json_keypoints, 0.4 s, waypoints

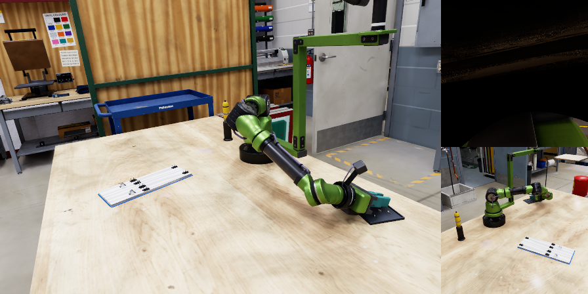R -58 527 27, -94 12 -33, -13 -99 0, 13. Camera 621 1013 473, -38 -86 -33, -90 43 -8
{"arm": {"points": [54.5, 512.4, 67.0, -55.6, 543.2, 27.0, -59.8, 510.2, 27.0]}}

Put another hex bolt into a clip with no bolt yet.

{"arm": {"points": [54.8, 512.6, 62.1, -55.2, 543.4, 21.9, -59.4, 510.4, 21.9]}}
